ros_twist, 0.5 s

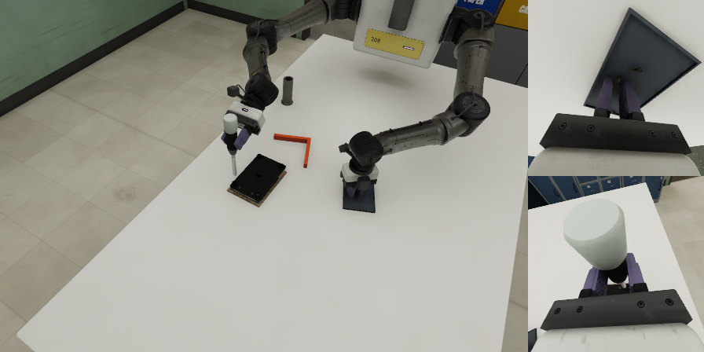R 820 -231 204, 91 -1 -41, -1 -100 1, 31. L 658 98 16, 4 3 -100, -61 79 0, 15. Base. Camera 1404 203 865, -58 -33 -74, -50 87 0

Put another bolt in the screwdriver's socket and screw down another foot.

right_twist: {linear: {x: 0.000, y: 0.000, z: 0.000}, angular: {x: 0.00, y: 0.00, z: 0.00}}
right_gripper: {position: 0.000}
left_twist: {linear: {x: 0.000, y: 0.001, z: -0.002}, angular: {x: 0.00, y: 0.00, z: 0.00}}
left_gripper: {position: 0.004}
cmd_vel: {linear: {x: 0.000, y: 0.000}, angular: {z: 0.000}}
